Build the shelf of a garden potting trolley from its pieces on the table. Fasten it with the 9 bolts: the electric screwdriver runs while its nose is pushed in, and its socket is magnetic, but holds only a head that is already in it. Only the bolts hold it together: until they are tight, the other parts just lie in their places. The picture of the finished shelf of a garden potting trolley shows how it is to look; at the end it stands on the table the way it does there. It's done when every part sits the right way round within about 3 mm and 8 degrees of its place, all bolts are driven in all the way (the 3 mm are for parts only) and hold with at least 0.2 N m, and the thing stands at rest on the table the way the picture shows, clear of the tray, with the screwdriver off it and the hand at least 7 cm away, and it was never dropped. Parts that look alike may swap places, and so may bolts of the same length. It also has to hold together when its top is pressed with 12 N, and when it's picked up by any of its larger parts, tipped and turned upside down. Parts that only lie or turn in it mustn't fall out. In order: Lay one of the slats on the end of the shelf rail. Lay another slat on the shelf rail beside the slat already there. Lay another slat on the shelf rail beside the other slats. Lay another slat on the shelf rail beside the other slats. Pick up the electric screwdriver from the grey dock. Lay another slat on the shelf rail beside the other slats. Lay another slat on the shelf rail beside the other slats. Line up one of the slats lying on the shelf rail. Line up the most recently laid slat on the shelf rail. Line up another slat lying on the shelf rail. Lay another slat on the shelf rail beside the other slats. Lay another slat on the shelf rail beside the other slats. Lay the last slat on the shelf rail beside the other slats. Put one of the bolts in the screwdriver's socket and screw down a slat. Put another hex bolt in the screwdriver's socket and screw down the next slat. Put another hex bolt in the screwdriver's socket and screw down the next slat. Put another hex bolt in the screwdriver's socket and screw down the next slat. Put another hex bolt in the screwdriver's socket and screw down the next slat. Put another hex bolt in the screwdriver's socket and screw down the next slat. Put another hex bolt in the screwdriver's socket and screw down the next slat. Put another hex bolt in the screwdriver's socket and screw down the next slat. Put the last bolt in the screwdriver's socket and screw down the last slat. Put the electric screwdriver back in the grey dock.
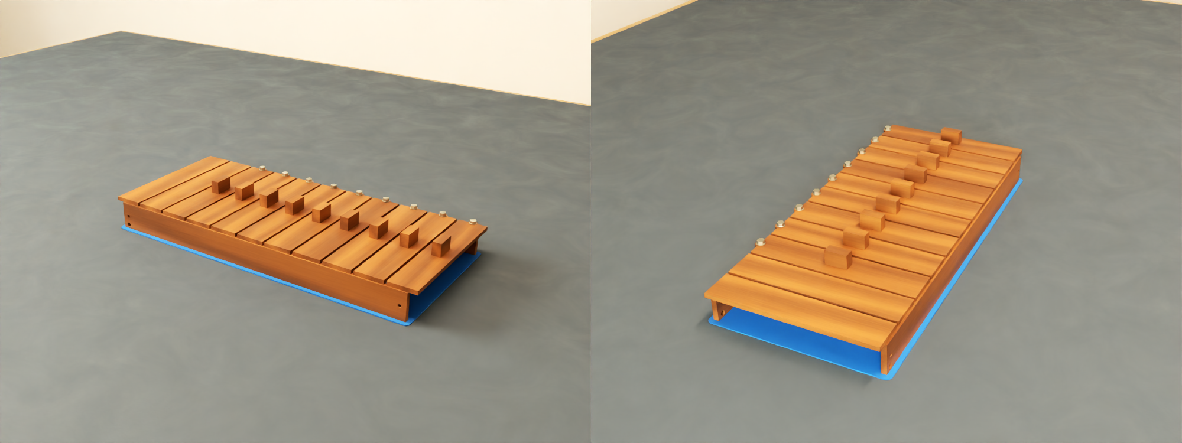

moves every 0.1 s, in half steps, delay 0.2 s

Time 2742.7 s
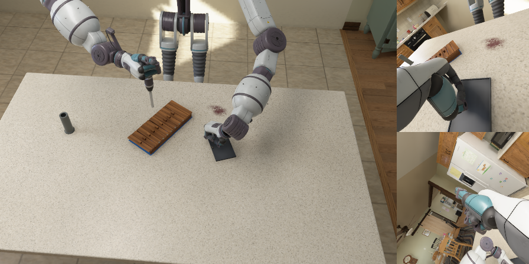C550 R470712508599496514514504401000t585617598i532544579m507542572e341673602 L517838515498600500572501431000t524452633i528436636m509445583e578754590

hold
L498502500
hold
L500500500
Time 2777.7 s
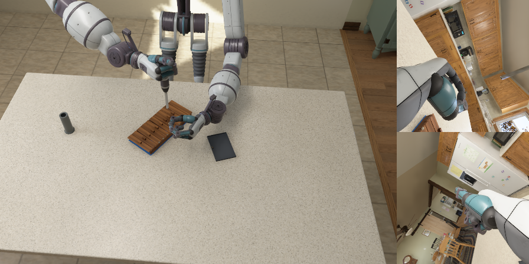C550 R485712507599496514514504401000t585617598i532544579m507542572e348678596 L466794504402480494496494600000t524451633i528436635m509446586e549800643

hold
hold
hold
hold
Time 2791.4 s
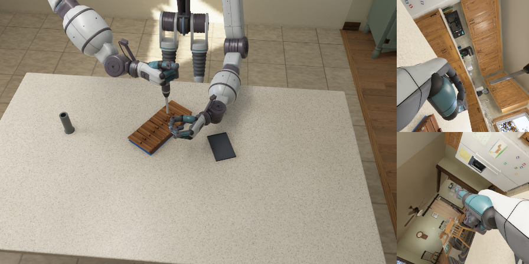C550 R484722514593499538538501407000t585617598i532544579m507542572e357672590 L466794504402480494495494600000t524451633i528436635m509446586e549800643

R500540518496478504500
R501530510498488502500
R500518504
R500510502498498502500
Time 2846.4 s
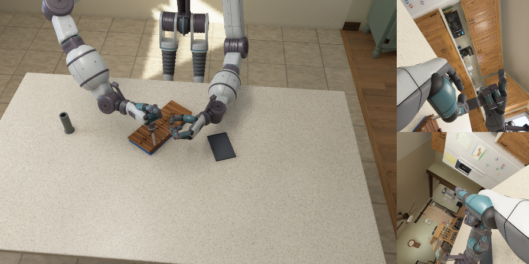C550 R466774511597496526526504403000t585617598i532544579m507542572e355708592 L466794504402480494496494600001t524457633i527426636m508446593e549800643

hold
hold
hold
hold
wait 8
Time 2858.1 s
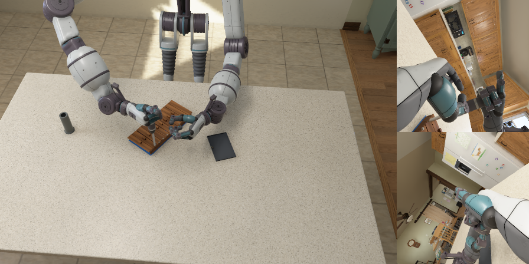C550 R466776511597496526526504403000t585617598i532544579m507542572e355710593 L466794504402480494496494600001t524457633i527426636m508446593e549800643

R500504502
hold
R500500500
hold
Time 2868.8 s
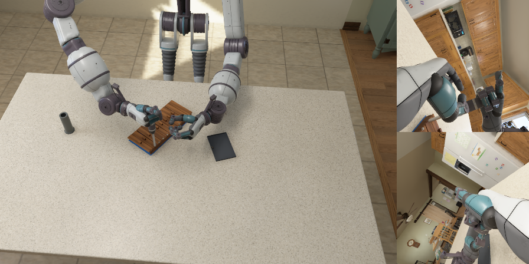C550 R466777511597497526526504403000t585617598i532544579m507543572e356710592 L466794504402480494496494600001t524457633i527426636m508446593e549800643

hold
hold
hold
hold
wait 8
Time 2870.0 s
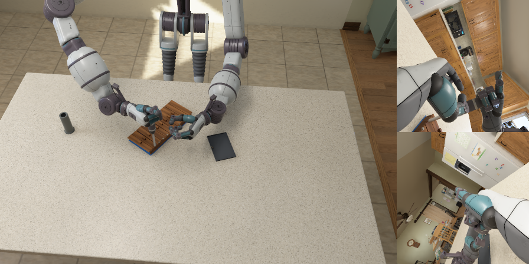C550 R466777511597497526526504403000t585617598i532544579m507543572e356710592 L466794504402480494496494600001t524457633i527426636m508446593e549800643

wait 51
R500504500500500498500
R500506500
R500508500502500498500
R500508500
hold
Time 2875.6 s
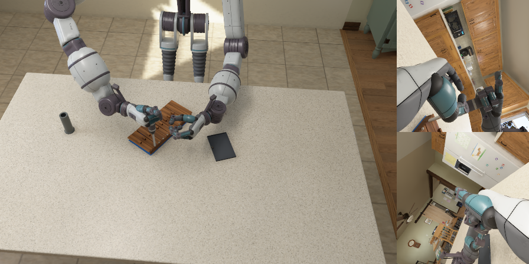C550 R466778511597496526526504403000t585617598i532544579m507542572e356711592 L466794504402480494496494600001t524457633i527426636m508446593e549800643

hold
hold
L498500500500500498500t500497500i500504500
L498502504498502494500t500495500i501506500
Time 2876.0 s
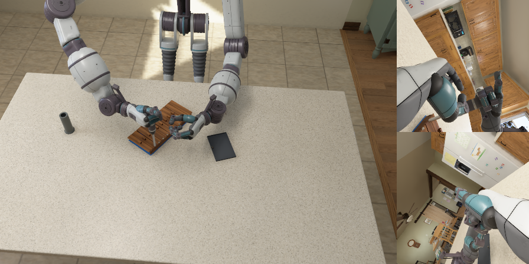C550 R467778511597496526526504403000t585617598i532544579m507542572e356711592 L466795504402480494496494600001t524457633i527426636m508446593e549800643

R500506500 L499506508497504486500
L497508514494506476500t500496500i501506500
L500508520491508469500t500496500
L498512522491508467500t500496500
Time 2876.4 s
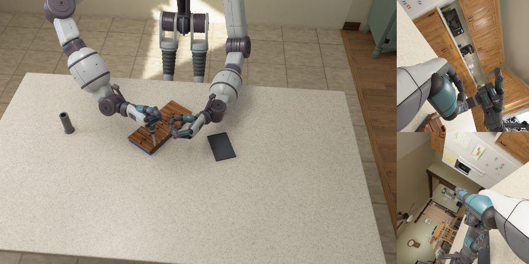C550 R466778511597496526526504403000t585617598i532544579m507542572e356711592 L466796506401488497497496600000t524453633i528432636m508446593e552800643

L498512522491508467500t500499499i500503498m500500499
L496514524491510465500t500499499m501500497
R500506500 L496514524491510465500m501500496
R500506500 L494512525491510465500m500500496
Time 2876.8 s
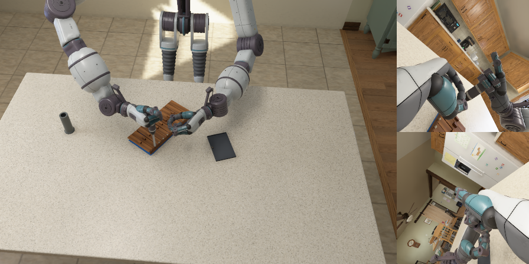C550 R467778511597496526526504403000t585617598i532544579m507542572e356711592 L465799512401512502503502600000t524451634i528434636m508446592e566795640

L494514527491510465500m500500497e562460469
L494512525491510465500
R500506500 L494514527491510465500m500500499
L492510525491510465500m500500499
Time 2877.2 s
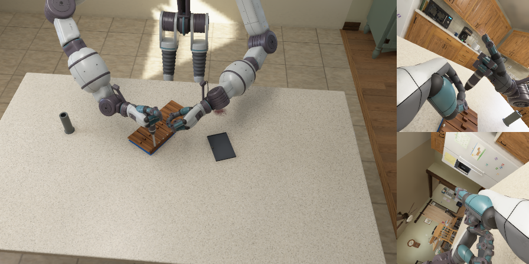C550 R467778511597496526526504403000t585617598i532544579m507542572e356711592 L464804518408538507511508599000t524451633i528435636m509446588e580787634

R498506502 L492512527493510464500
L492514525491510465500
R500506500 L492514525491510467500
L492514527491510467500
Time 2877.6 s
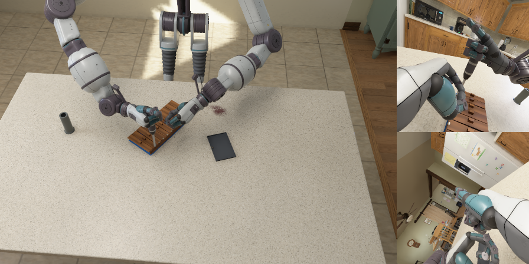C550 R466779511597496526526504403000t585617598i532544579m507542572e356711592 L463808524422561510520510597000t524451633i528435636m509446587e585783631

R500506500 L492516527491510465500
L490516527493510464500
L490516527493510464500
L490514525491510465500
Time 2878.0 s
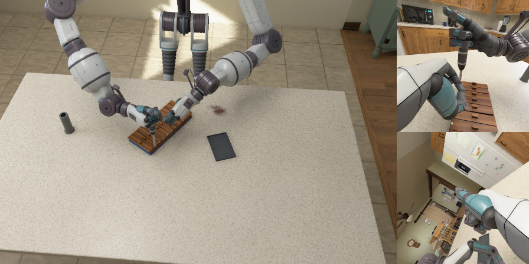C550 R467779511597496526526504403000t585617598i532544579m507542572e356712592 L462812530441580510530510595000t524451633i528435636m509446587e585783629

R500506500 L490516527491510465500
L490518527491510465500
L488516527491510465500
R500506500 L488516527491510465500
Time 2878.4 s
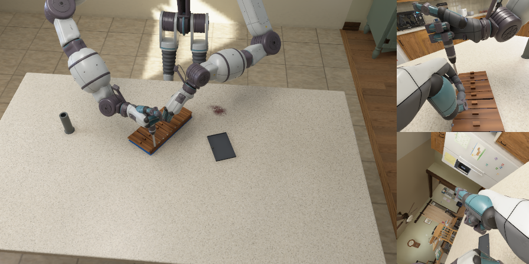C550 R467779511597496526526504403000t585617598i532544579m507542572e356712592 L461816536464593507539507592000t524451633i528435636m509446587e582782626

L490518527491508467500
L490522525493508468500e478496476
R500506502 L492526521496508474500
L495534510496504482500
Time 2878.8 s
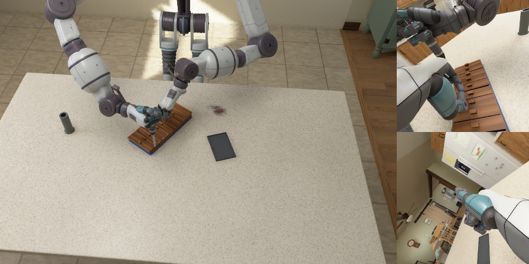C550 R467779511597496526526504403000t585617598i532544579m507542572e356712592 L460820542489599502546503589000t524451633i528435636m509446587e578782622

L499538506
R500506500 L500532502
L500522500
L498516500
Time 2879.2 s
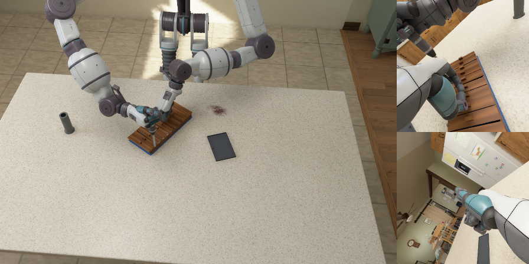C550 R467779511597496526526504403000t585617598i532544579m507542572e356712592 L460828544500600500548500588000t524451633i528435636m509446587e574783621

L498510500
hold
hold
hold
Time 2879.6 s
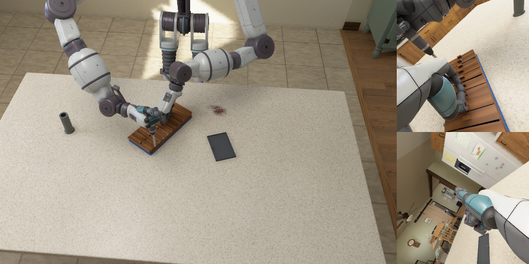C550 R467779511597496526526504404000t585617598i532544579m507542572e357712592 L460830544500600500548500588000t524451633i528435635m509446587e574784621

hold
hold
hold
hold
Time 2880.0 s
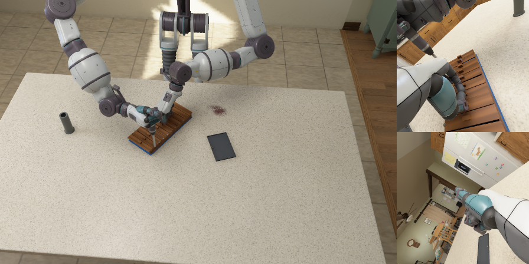C550 R467779511597496526526504403000t585617598i532544579m507542572e356712592 L460830544499600500548500588000t524451633i528435635m509446587e574784622

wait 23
R498502500
R500498502502500498500e502496498
R500490502500500500500
R500484500
R500468498 L500502502
R500452500 L500496502
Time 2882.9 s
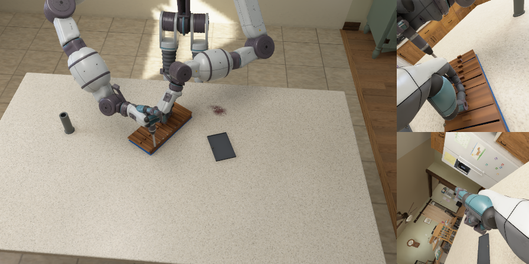C550 R467778512597497526526504403000t585617598i532544579m507542572e356710592 L459830544499600500548500588000t524452633i528435635m509446587e574784622

R502440498500500502500 L502482500500502498500i500501500
R501428494500502502500 L506460497t501501500i500497500m500500503
R505414490500504502500 L525460484500506500500t500505500i499493500
R507408487500506502500e479442510 L553480465502516500500t500506500i499492500
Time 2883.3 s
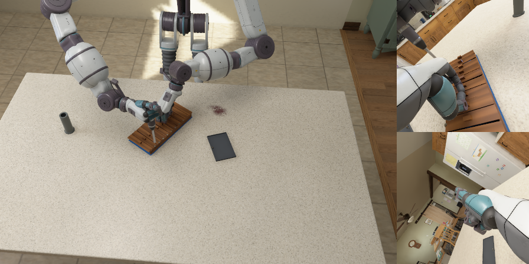C550 R467769511597496525526504403000t585617598i532544579m507542572e353705593 L460828544500600500549500587000t524452633i528435635m509446587e574783621

R509402485498506502500 L576498451502522500500m500500504
R511402485498508502500 L584504445500524502500t500502500m500500503
R507402485498508502500 L586506445500524502500
R505404486500508502500e485448511 L586506445502526502500m500500501e563440481
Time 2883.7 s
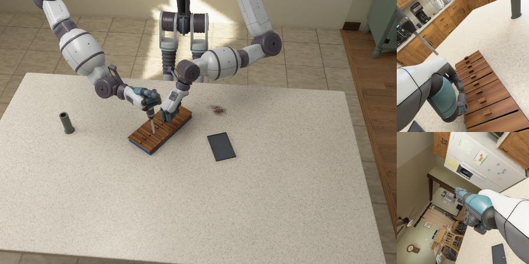C550 R468749508598496522522504402000t585617598i532544579m507542572e348694595 L469822537501600500558500582000t524457634i527427636m509446590e583776617

R505406486500506502500 L586506445502526500500
R505416488500506502500 L586506445500524500500
R505430490500506502500 L586508447500524502500
R505442492498504502500 L588506446502524502500
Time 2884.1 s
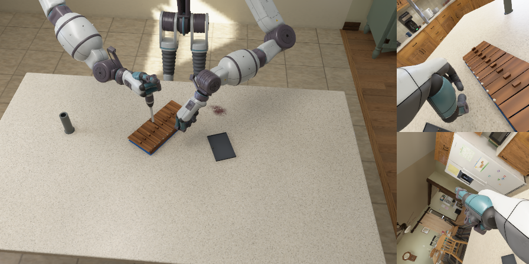C550 R469727505599497516516504401000t585617598i532544579m507542572e345683599 L487823525501600500572500569001t524458633i527426636m509446593e596764613

R503456494498504502500 L584504447502524500500
R499474494 L578508449500522500500
R498486496 L563514459500518500500
R500492498 L547518468500514500500
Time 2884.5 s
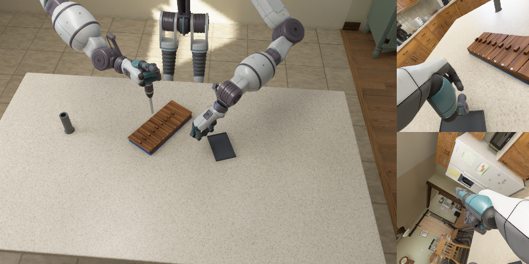C550 R471715503599497512513504401000t585617598i532544579m507542572e343678600 L506824513500600500584500555001t524458633i527426636m509446593e603755610

L530526479500510500500
R500500502 L513532491
L502530498
L498524500
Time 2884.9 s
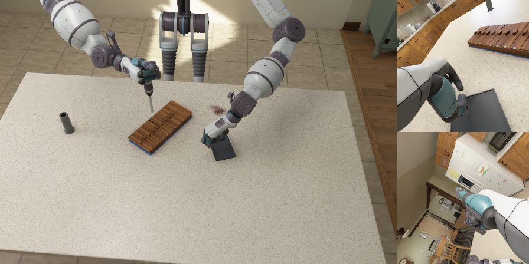C550 R471713502599497512512504401000t585617598i532544579m507542572e343677601 L517828506500600500589501545001t524458633i527426636m509446593e602754608

L500514500
hold
L500502502
hold
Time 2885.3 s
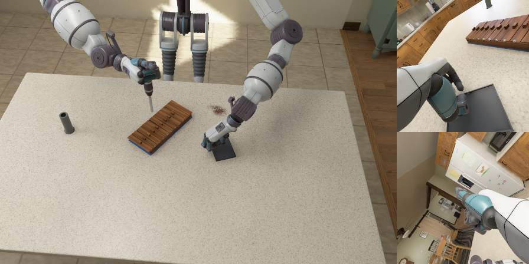C550 R470713502599497512512504401000t585617598i532544579m507542572e343677601 L517834505500600500589500545001t524458633i527426636m509446593e600756608

hold
hold
hold
hold
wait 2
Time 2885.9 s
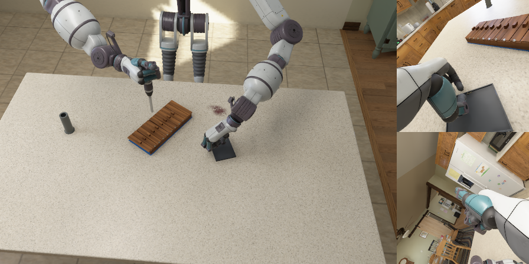C550 R470713502599497512512504401000t585617598i532544579m507542572e343677601 L517834506500600499589500545001t524458633i527426636m509446593e600756608

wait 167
L498502502
L496506504500502500500
L495510508
L493512509500502500500
L494512504
L498508500
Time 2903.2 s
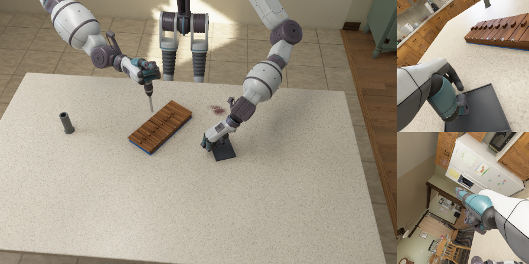C550 R470713502599497512512504401000t585617598i532544579m507542572e343677601 L516835506500600500590500544001t524458633i527426636m509446593e600756608

L500506500
L500506502
hold
hold
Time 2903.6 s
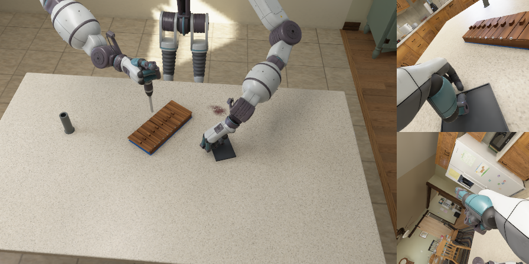C550 R470713502599497512512504401000t585617598i532544579m507542572e343677601 L516837507500600500590500543001t524458633i527426636m509446593e599757608

L500500500
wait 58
L500500500500498500500
L502500502500490500500
L502500502500484500500
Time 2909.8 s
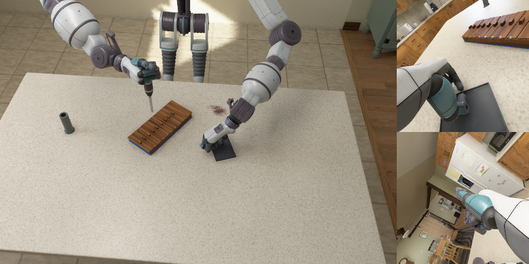C550 R470713502599497512512504401000t585617598i532544579m507542572e343677601 L516838507500600500590500544001t524458633i527426636m509446593e599758609

L502500504500482500500e513496507
L504500504500482500500
L504498502500482500500
L502500502500482500500
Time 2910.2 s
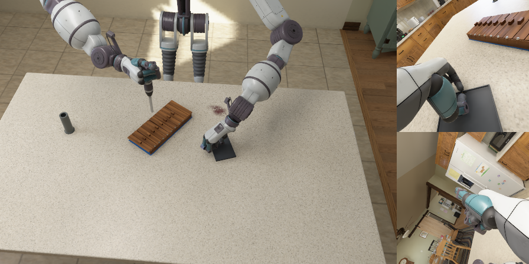C550 R470713502599497512512504401000t585617598i532544579m507542572e343677601 L516838507500600500584500554001t524458633i527426636m509446593e601757610

L502500502500482500500
L502500504500482500500
L502498504498482500500
L502500504498482500500
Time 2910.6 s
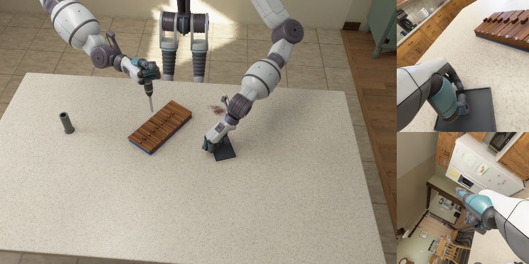C550 R470713502599497512512504401000t585617598i532544579m507542572e343677601 L517838508500600500576500565001t524458633i527426636m509446593e602758612

L502500504500482500500
L502500502500484500500
L502500502
hold
